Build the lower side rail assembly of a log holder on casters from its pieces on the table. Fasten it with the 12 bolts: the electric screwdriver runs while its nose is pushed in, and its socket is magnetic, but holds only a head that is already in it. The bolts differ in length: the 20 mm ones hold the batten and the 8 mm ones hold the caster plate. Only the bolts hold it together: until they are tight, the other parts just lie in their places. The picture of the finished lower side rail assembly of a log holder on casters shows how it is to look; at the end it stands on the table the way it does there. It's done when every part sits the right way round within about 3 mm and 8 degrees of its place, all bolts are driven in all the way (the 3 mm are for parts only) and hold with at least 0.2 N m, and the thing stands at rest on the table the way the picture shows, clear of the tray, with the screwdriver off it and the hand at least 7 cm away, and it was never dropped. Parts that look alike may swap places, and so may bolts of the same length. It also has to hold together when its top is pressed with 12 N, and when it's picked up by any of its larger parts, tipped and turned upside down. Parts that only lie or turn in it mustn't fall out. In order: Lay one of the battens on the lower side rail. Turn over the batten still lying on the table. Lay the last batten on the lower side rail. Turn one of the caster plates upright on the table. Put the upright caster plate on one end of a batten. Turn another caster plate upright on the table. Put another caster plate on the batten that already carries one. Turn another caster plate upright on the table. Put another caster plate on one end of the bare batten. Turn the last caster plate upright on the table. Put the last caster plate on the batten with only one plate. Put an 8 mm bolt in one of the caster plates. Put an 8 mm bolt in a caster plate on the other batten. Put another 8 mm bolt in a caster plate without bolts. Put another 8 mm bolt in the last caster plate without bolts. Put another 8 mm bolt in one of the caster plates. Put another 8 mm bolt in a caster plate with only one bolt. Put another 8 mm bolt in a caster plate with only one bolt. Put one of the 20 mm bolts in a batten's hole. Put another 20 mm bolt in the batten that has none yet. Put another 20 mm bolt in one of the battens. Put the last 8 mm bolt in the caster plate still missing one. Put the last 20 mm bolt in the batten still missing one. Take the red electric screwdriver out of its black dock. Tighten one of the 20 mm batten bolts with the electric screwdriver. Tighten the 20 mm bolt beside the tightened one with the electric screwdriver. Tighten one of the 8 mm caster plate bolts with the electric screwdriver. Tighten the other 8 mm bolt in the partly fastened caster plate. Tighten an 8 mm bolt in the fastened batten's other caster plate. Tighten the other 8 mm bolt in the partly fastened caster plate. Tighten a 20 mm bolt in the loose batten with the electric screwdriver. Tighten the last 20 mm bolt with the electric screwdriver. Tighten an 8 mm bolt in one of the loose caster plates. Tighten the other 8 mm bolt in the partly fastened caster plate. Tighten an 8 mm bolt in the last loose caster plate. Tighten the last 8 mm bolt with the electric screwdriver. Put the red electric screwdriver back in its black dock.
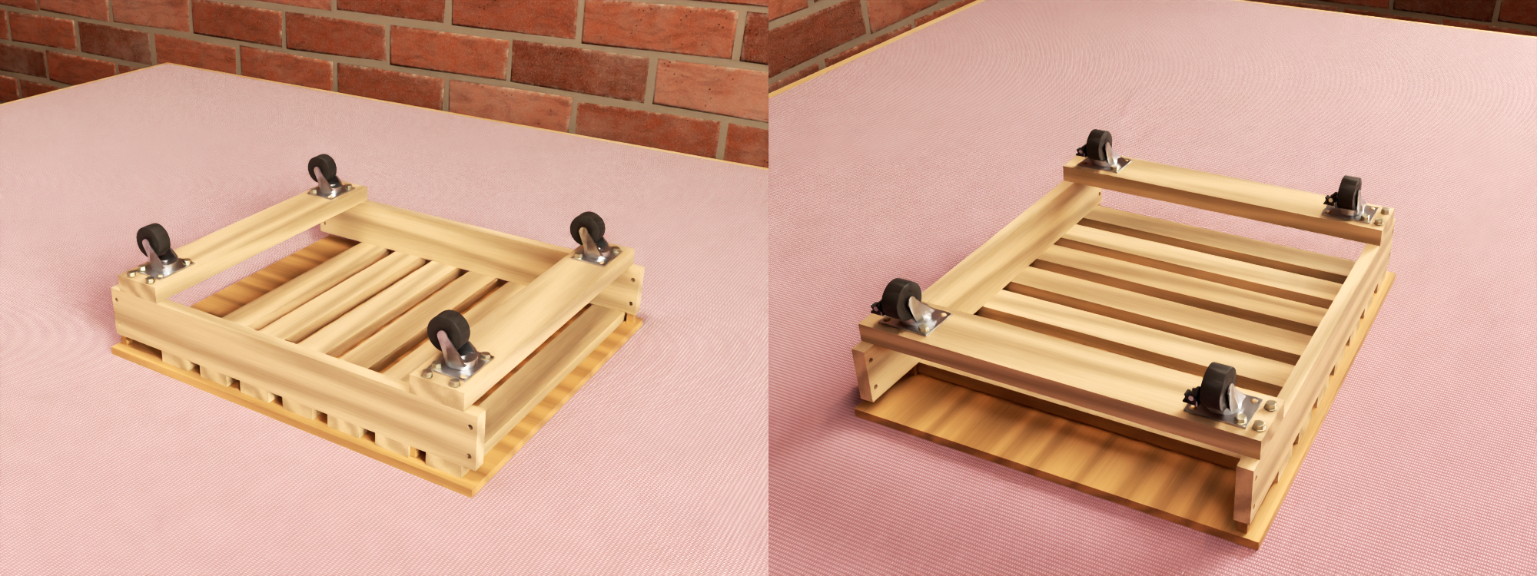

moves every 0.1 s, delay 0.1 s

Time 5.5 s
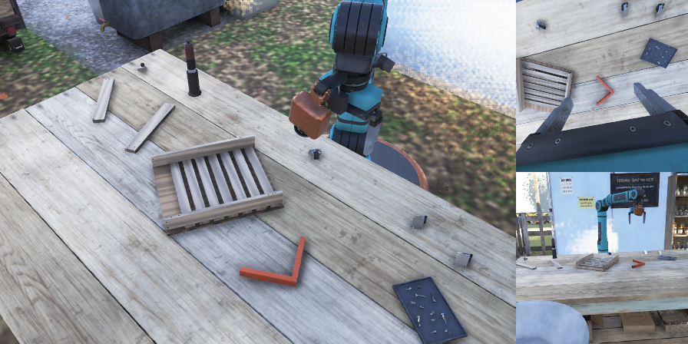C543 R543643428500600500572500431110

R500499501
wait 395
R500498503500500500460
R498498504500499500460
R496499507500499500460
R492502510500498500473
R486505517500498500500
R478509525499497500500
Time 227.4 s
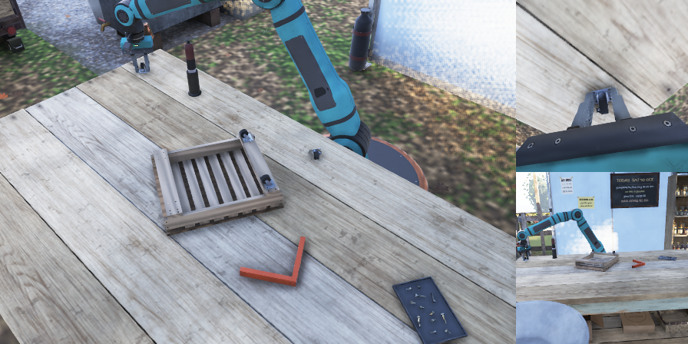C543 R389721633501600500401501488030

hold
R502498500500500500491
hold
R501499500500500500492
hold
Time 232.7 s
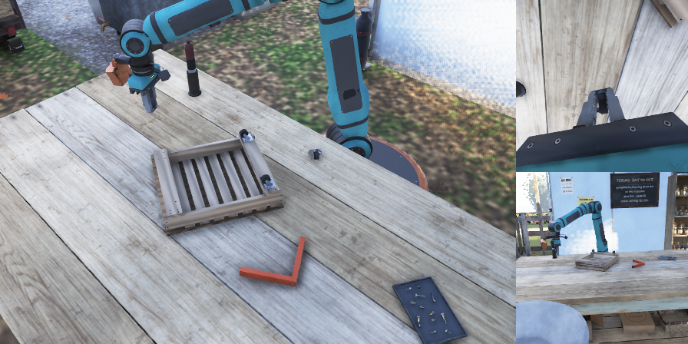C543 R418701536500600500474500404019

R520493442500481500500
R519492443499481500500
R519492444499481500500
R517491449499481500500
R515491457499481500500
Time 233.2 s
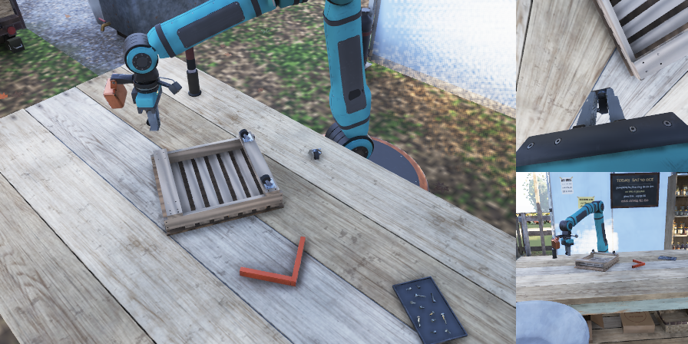C543 R426698510500600501504501400019

R511492467499482499500
R509493475499483499500
R506495482500487500500
R505497486500490500500
R503500491500494500500
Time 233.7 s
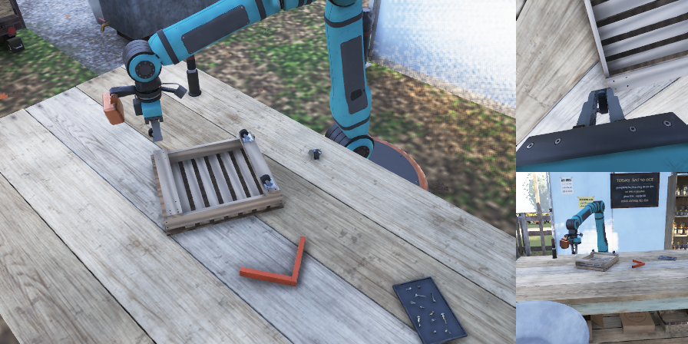C543 R430695498500600500528500404019

R502503495
R501503498
hold
hold
hold
hold
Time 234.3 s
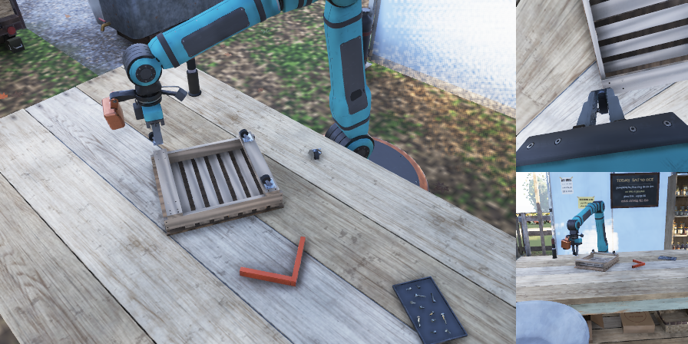C543 R430697497501600500531500405019

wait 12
R503501494
R506505486
R507508482
R507509483
R505507488
R503506493
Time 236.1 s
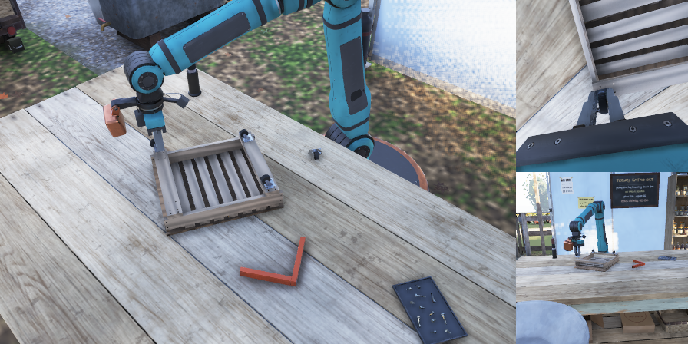C543 R432700491501600500531500405019

R502505498
R501504500
R501503500
R501502500
R501501500
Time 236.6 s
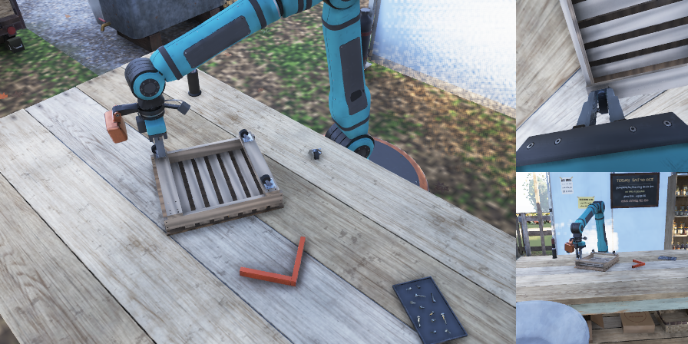C543 R432703490501600500531500405019

R501501500
hold
R501500500
hold
R501500500
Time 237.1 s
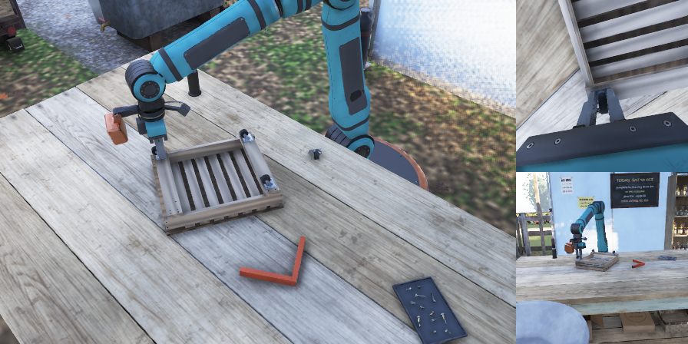C543 R432704490501600500531500405019

hold
hold
R502499500
R502500500
hold
R501500500
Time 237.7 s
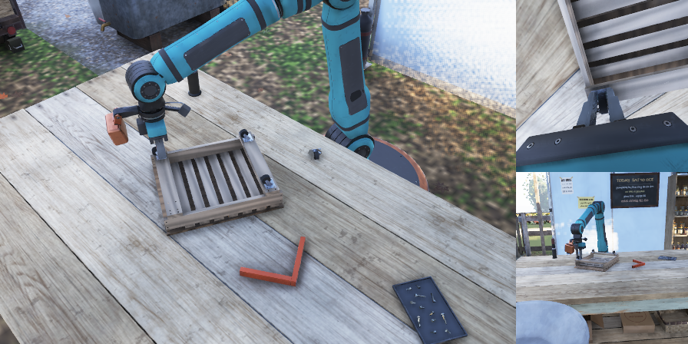C543 R432704490501600500531500405019

hold
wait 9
R501500501500500500515
R501500501500500500511
hold
R501498500
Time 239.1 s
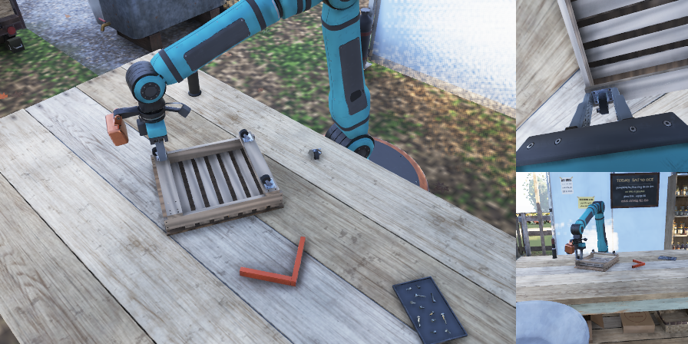C543 R432705490501600500531500405030

R501497500
R501495500
R501491500
R502486500
R502482500
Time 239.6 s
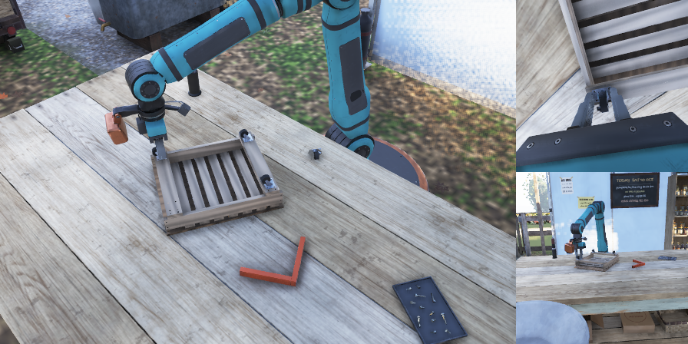C543 R432702490501600500531500405030

R502479500
R501480500
R500483500
R500488500
R501493500
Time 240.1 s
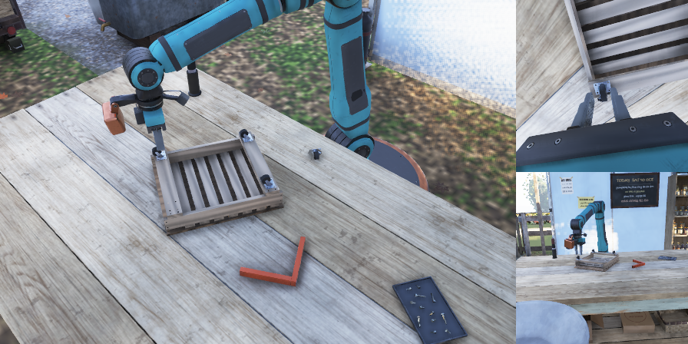C543 R432695490501600500531500405030

hold
hold
hold
R501499500
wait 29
R501498500
R501496500
R501493500
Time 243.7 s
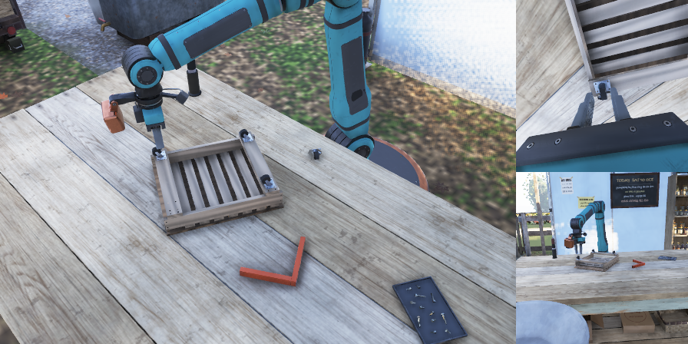C543 R432694490501600500531500405030

R502489500
R502485500
R501481500
R501480500
R501482501
